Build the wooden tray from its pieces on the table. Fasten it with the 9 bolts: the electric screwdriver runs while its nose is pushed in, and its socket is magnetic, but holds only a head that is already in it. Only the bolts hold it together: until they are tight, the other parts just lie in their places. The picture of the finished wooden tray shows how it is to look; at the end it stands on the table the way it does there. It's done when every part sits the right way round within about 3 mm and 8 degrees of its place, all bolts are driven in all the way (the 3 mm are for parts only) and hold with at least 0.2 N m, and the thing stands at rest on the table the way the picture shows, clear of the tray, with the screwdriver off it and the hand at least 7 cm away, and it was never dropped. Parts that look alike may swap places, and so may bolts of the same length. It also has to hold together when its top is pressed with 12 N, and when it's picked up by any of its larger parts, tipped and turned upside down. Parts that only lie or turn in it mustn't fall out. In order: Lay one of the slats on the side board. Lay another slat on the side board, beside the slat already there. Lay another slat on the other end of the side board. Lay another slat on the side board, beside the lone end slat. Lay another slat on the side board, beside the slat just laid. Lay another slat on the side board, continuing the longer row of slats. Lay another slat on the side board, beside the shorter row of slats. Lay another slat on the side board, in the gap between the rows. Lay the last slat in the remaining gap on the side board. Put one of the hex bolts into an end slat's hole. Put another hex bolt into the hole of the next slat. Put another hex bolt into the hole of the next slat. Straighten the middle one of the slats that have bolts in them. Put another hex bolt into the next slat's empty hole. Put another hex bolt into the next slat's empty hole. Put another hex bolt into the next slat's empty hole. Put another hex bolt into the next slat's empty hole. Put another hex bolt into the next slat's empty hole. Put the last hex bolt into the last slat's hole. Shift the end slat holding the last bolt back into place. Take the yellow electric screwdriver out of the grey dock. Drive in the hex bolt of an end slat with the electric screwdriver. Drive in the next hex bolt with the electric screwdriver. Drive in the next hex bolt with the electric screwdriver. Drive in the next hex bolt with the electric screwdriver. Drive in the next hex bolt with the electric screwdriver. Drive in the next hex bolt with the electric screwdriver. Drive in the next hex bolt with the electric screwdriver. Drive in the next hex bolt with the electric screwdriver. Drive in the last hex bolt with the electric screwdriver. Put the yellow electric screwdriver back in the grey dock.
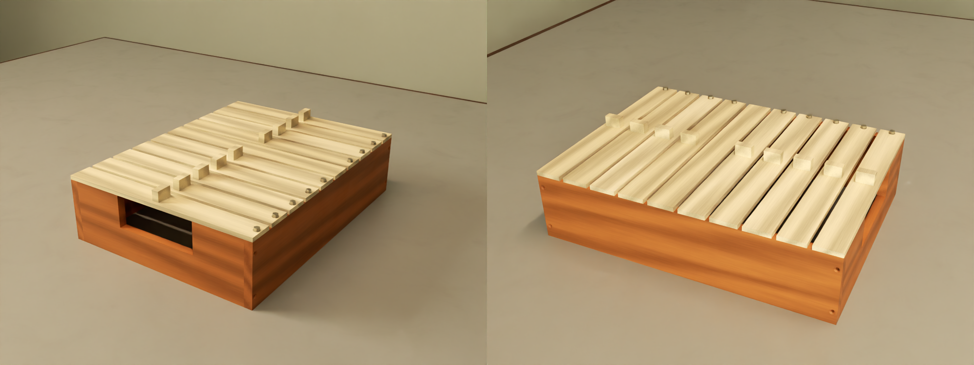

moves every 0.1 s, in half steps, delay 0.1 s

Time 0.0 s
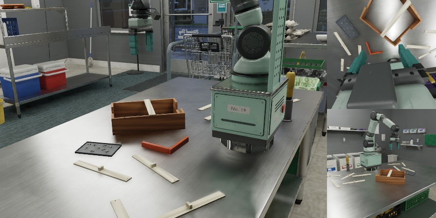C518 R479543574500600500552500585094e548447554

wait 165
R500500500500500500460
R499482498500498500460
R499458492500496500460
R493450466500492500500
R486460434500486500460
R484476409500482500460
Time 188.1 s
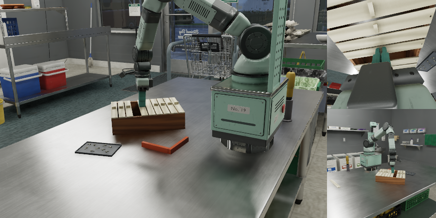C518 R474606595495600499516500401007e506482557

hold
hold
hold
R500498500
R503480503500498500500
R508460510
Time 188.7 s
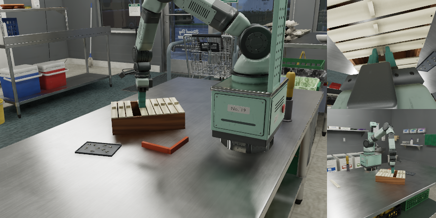C518 R474606595495600499516500401024e506481557

R526454532499494498500
R548460558500490496510
R564476575500486496500
R568490580500484496500
R571500583502484495500
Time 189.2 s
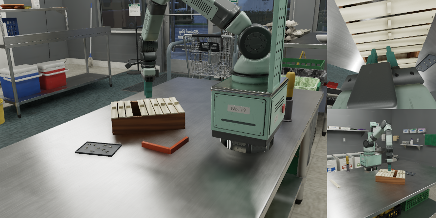C518 R483597606497600499523500403034e512475562

R572502579502482495500
R574502573502480495500
R576500568504480494500
R577500565503480492500
R583500569503478492500
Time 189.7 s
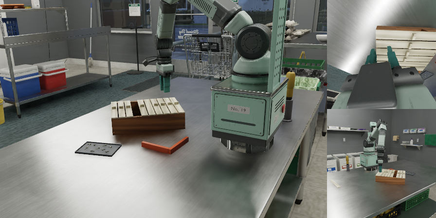C518 R502597626501600501539500408034e518475577

R585502569504478494500
R583502565504478494500
R583502563504476494500
R586504566504476494500
R587502564506476493500
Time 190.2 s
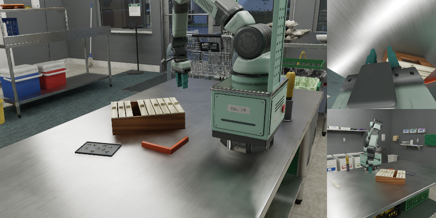C518 R524597643507600504558500418034e527475590

R588500561506476493500
R590498560506478493500
R591498558505478496500
R589498554505478496500
R596500553507478495500
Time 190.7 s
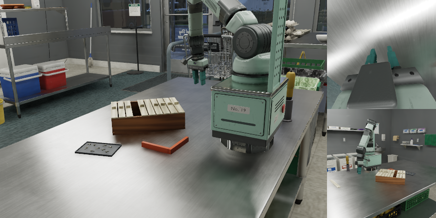C518 R548598659510599510574500432034e540476602

R594504550507478495500
R598506548507480495500
R596510544506482498500
R597516540506482498500
R596528538506482498500
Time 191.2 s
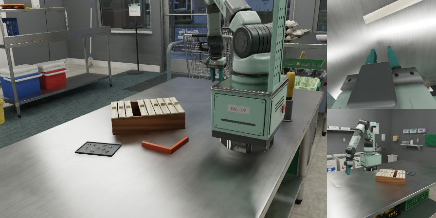C518 R576599673511598518586500449034e562478614

R587538533506484498500
R571552525504488498500
R548558517504490498500
R528558510
R515548505502496499500
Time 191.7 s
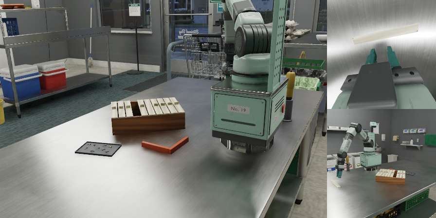C518 R594612679510597523592500460034e577488623

R505530502
R500512500
hold
hold
hold
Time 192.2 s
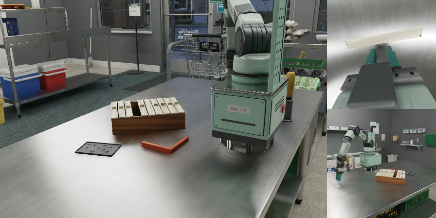C518 R595617680510597523592500461034e578491624

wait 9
R500502500
R504510498
R506518500
R506522500500502500500
R504522498
R502522499
